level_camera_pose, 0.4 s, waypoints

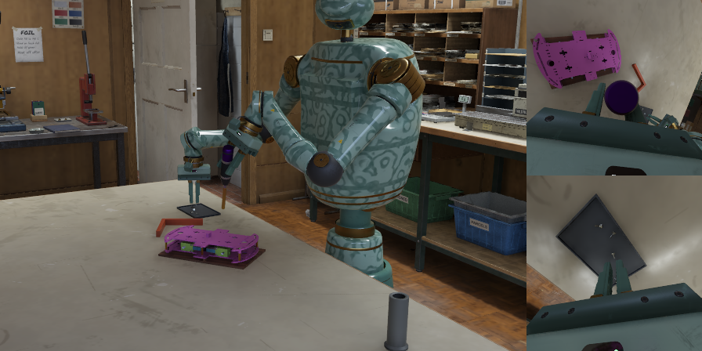R -235 587 2152, 0 100 -1, -99 0 -12, 9. L -105 393 1788, -50 86 1, -61 -37 70, 32. Base. Camera 626, 0 23 97, 100 -1 0
R441647788500600499401500488009 L474598697450586501439463570032 B500500500

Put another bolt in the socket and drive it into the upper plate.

R441653788500600500401500485009 L474598697450586501439463570000
